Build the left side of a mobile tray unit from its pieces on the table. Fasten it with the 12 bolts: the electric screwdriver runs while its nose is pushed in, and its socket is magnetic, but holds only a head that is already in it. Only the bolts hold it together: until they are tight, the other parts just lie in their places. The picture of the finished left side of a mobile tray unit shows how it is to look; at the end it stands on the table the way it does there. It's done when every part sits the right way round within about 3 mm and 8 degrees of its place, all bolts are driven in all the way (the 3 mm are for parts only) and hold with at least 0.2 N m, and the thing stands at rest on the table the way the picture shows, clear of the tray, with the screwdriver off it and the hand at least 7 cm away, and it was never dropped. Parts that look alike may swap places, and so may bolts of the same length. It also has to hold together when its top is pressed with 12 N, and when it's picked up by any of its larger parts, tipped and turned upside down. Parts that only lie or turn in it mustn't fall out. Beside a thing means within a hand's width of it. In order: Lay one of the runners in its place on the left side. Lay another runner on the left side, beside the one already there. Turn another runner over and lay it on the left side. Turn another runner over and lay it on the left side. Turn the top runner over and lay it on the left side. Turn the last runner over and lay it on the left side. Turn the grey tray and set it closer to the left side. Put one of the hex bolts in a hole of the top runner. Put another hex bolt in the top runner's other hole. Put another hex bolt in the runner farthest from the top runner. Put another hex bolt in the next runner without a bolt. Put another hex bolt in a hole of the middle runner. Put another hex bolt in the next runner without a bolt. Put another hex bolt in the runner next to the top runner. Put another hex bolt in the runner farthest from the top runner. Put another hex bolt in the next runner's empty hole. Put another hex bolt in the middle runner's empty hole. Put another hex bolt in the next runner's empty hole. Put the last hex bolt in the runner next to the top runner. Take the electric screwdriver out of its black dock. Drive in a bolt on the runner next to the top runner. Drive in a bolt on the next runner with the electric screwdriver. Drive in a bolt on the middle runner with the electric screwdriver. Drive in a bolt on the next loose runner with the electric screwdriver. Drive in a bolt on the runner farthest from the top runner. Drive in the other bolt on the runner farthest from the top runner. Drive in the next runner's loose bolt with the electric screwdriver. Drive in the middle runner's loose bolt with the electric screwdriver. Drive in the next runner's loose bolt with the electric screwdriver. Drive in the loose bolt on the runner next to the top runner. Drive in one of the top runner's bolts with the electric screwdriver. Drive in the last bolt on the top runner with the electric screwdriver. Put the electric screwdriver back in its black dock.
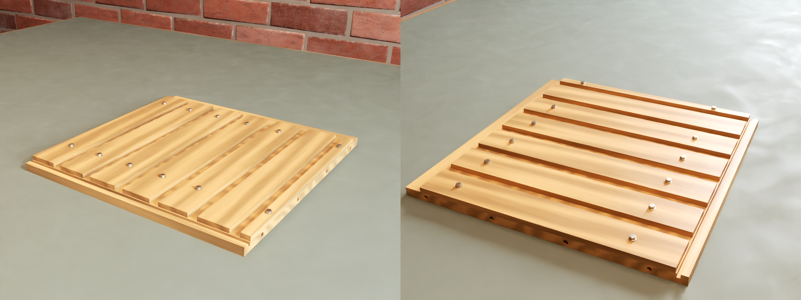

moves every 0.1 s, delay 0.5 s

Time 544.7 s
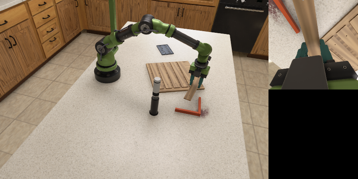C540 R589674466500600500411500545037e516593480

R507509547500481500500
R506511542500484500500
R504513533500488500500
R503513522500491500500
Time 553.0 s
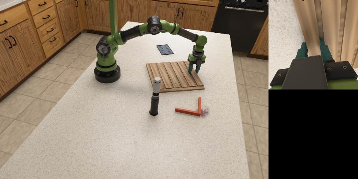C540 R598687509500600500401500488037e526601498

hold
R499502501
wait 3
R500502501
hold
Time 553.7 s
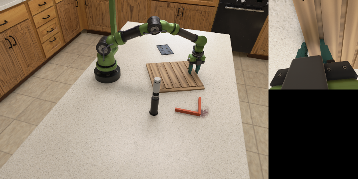C540 R598687509500600500401500488037e526601498

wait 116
R500501501
R501501500500500500514
R501501500500500500503
R501501501
R500500505e500501498
R499500510
R499498513
R499496517
R498494518
R498494518
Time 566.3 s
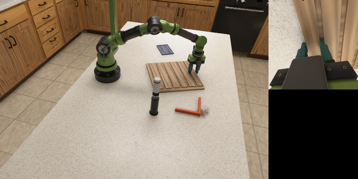C540 R598687510500600500401500488040e526602498

R499494513
R499493508500500500504
R497489509
R495485514500500500515
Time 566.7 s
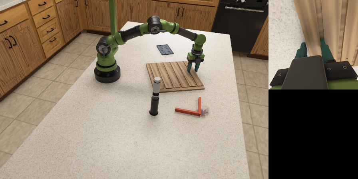C540 R597686516500600500401500488040e526601501

R490483522
R484483530500499500511
R480486539501498500500
R478489545
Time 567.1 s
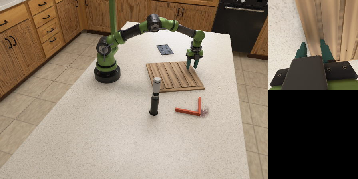C540 R596683521500600499401500488040e525599503

R476493547500498501500
R474495548
R474499548500498500500
R475501548500498500500
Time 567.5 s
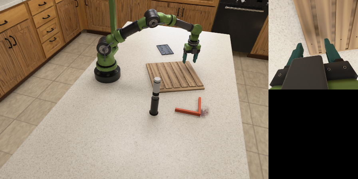C540 R591676531501600499401500487066e521592508

R475503548500498500500e496501520
R476505548
R476509547500498500500
R476512546
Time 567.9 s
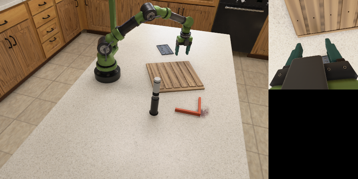C540 R581673552500600500401500485066e517588517

R480514541
R485516533501499500500
R490517522
R495516513
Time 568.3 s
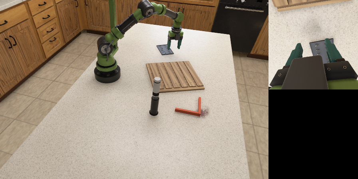C540 R570675572500600500402500482066e515589526

R498512505
R499508501500499500500
R500504500
hold
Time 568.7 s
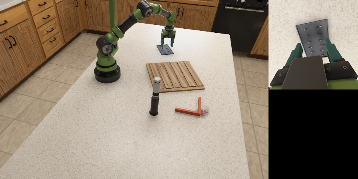C540 R562681588500600500402500480066e515594535

hold
hold
hold
hold
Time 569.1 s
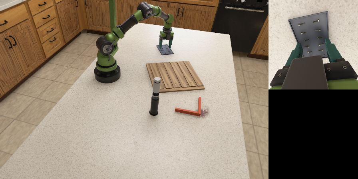C540 R561686590500600500402500480066e515596537

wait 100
R500501500
R500503500
R500505500
R500507500
R500506500
R501504500500500500516
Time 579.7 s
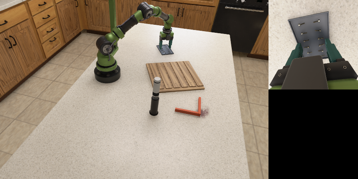C540 R561686590500600500402500479066e515596536

hold
hold
hold
hold
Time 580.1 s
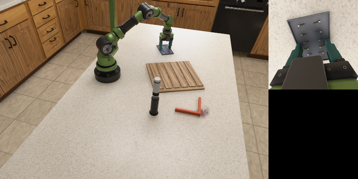C540 R561689590500600500402500479066e516597537

hold
hold
hold
hold
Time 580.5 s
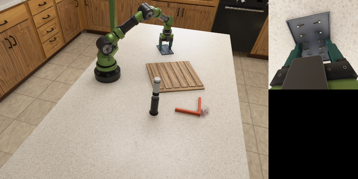C540 R561689590500600500402500480071e516597537

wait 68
R501498500
R500495500500499500500
R499493499500497500500
R498490498500495499500
R498489497500492499500
R497489496501489500500
R496489495501486500500
R494490494500484500500
R493491493500481500500e499491489
R492493491500479500500
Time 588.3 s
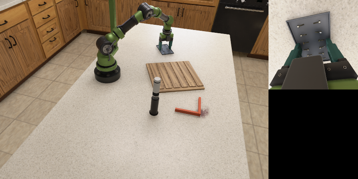C540 R561687589500600499403500474071e515595536

R492495491500478500500
R491495491500478500500
R492496490500478500500
R492496491500478500500
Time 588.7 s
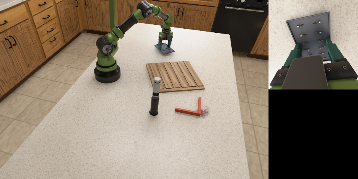C540 R558684587500600500411500454071e515591532

R492497490499478500500
R491497491500478500500
R492497490500478500500
R493498490500478500500e500496487
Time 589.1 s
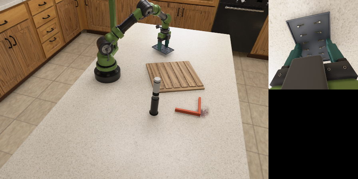C540 R555683583500600500431500427071e514588527

R493499490500478500500
R492499491500478500500
R492500492499479500500
R493501492499481500500
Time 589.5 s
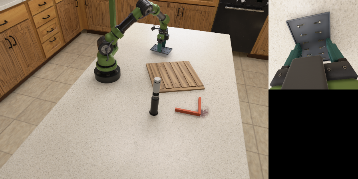C540 R551683579500600500459501409071e513585523

R494502493500484500500
R495503494500487500500
R495504495500490501500
R497504497500492501500
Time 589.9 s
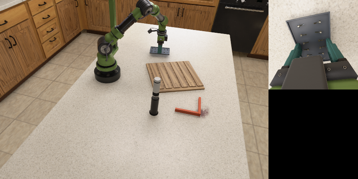C540 R548683575501600500492500400071e513584519

R498504498500494500500
R499503499
R500503499500499500500
R500502500
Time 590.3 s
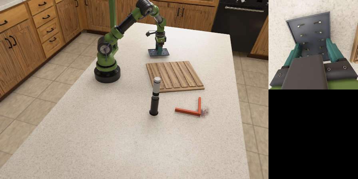C540 R546686572501600500515500401071e514584516

R500500500
R500499500
hold
hold
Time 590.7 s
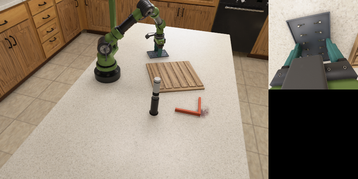C540 R545688571500600500522500402071e515585516

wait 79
R500499500500500500494
hold
hold
hold
hold
R500497500
